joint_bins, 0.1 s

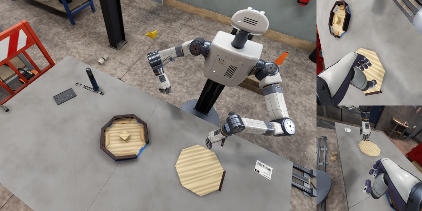R joints 17 57 8 125 95 -92 -3, 396 -269 215, -15 19 -97, 68 73 4, 9, tips 17 30 106, 18 64 108, 6 44 74, -10 40 66, -21 39 60. L joints 67 35 -63 102 67 -91 -24, 544 140 131, 14 45 -88, -22 88 42, 46, tips 15 -16 124, 21 -78 125, 4 -77 125, -13 -78 122, -27 -80 109. Torso joints 628. Base. Camera 1017 -53 1048, -49 -22 -84, -47 88 5

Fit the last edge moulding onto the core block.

129 128 127 128 128 128 128 26 128 128 128 128 128 128 128 128 128 128 128 128 128 128 128 128 128 129 128 128 127 128 124 128 128 128 128 128 128 128 128 128 128 128 128 128 128 128 120 128 128 128
